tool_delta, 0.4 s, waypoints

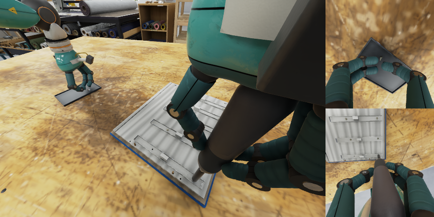R 60 118 54, 5 100 -3, 83 -6 -56, 21, tips 0 -18 143, 12 21 145, -12 18 146. L -323 263 384, 0 100 0, -3 0 -100, 6, tips 0 12 129, 12 -11 130, -12 -11 130. Base. Head 15 45. Camera 277, 0 71 71, 100 0 0

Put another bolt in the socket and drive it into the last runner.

R501502500501500500485t500522490i500477491m500485494 L500499500500500500499t500499500i500500500m500500500 B500500500 E499500
